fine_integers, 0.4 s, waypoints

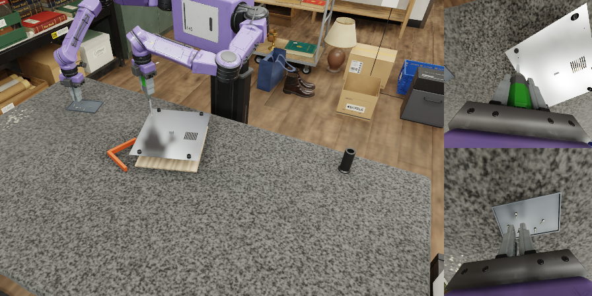R 550 -417 47, 3 1 -100, -43 90 0, 12. L 465 -4 206, -2 0 -100, 18 98 0, 33. Base. Camera 1252 941 919, -62 -45 -65, -60 80 1
54952,-41673,4693,-6870,30292,102,1163,46535,-365,20587,-2780,-31074,-19,3330,0,0,0

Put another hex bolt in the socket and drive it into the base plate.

54916,-41672,4749,-6869,30289,99,1163,46471,-406,20356,-2787,-31074,-41,2320,-11,1,1
